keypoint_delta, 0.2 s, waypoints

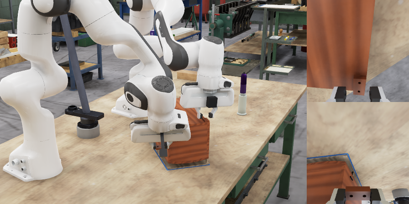R 19 628 1411, -2 91 41, -100 1 -8, 31. L 188 561 1532, -6 100 -1, 96 6 29, 31. Camera 757, 0 32 95, 100 1 0

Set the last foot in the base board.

R496470497495465549556465562 L514485514467506488454483473
